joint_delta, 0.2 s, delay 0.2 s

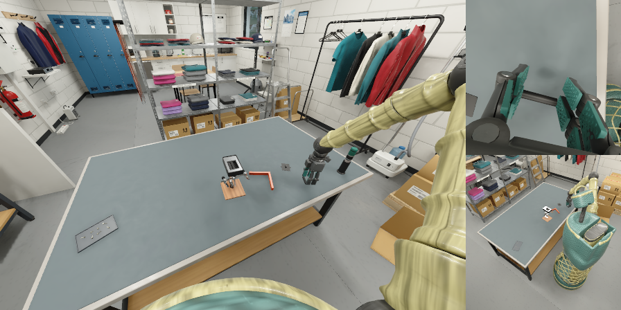R joints 135 40 -3 100 -46 -36 -71, 682 -546 52, 0 -1 -100, -98 20 0, 52. Torso joints 610. Base. Head -9 38. Camera 136 -16 711, 78 -12 -62, -15 -99 0

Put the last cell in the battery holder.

R555414504556494475555496 B500500500
